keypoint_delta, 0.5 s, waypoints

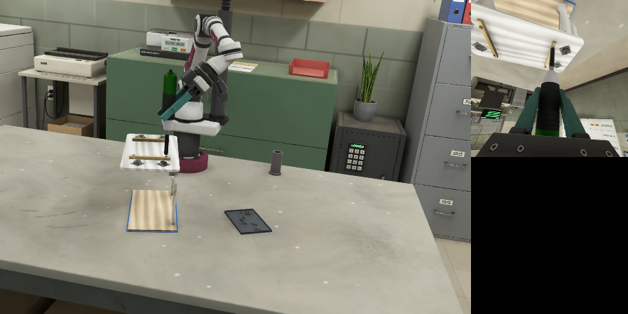R -161 348 1340, -67 70 -24, 33 0 -94, 35. Camera 669, 3 32 95, 100 -9 0

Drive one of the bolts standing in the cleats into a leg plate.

R500507500504499492497499510
